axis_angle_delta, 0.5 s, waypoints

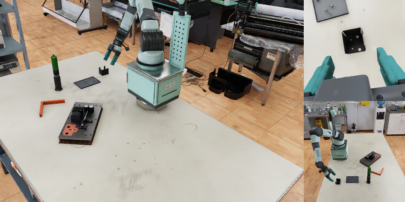R -27 -478 88, 53 -4 -85, -8 -100 0, 80. Camera 1001 1020 933, -59 -60 -54, -74 68 5

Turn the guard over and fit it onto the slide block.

position: 0.7 -0.1 -1.0; rotation: -0.40 0.90 -0.15 0.1; gripper: 8.3
